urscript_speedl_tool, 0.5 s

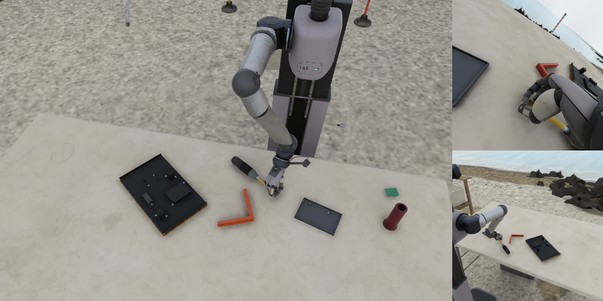R 179 1112 742, 18 96 -20, -73 0 -68, 0, tips 14 33 90, 16 44 91, 6 37 57, -9 35 50. Base. Camera 1125, -1 76 65, 100 1 0

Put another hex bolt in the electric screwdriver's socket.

speedl(in_tool([0.010, -0.002, 0.002, 0.00, 0.00, 0.00]), a=5)
rq_move(254)
set_thumb([0.000, 0.000, 0.000])
set_index([0.000, 0.000, 0.000])
set_middle([0.000, 0.000, 0.000])
set_ring([0.000, 0.000, 0.000])
set_base([0.000, 0.000, 0.000])
